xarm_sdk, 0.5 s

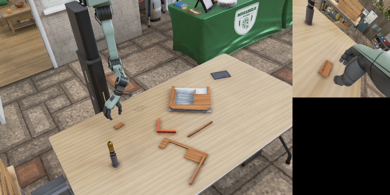R -174 -450 80, 0 0 -100, -100 -7 0, 57, tips 19 18 149, 28 94 150, 5 94 149, -16 95 146. Base. Camera -628 -1794 1331, 37 69 -63, 83 -54 -10
arm.set_servo_cartesian([-173.5, -449.6, 80.4, 180.0, -0.1, -86.1])
arm.set_gripper_position(419)
arm.move_thumb(19.5, 18.3, 148.6)
arm.move_index(27.6, 94.2, 149.6)
arm.move_middle(4.7, 94.2, 149.3)
arm.move_ring(-15.9, 94.8, 145.7)
base.move(0.0, 0.0, 0.0)

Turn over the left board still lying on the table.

arm.set_servo_cartesian([-189.3, -485.1, 45.8, 177.4, 0.2, -84.1])
arm.set_gripper_position(558)
arm.move_thumb(19.3, 8.1, 148.6)
arm.move_index(27.6, 104.6, 149.6)
arm.move_middle(4.7, 104.6, 149.3)
arm.move_ring(-16.0, 105.2, 145.7)
base.move(-0.1, 0.0, 0.0)
